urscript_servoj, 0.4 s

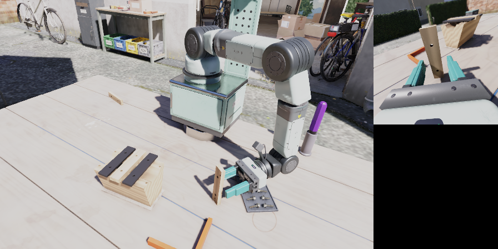R joints -65 79 6 99 -80 88 -2, 325 244 63, 83 -54 -14, -55 -84 0, 54. Camera 817 419 596, -72 -45 -53, -55 84 2
servoj([-1.1415, 1.3755, 0.0997, 1.7197, -1.4039, 1.5364, -0.0326])
rq_move(107)

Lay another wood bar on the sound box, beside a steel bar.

rq_move(200)
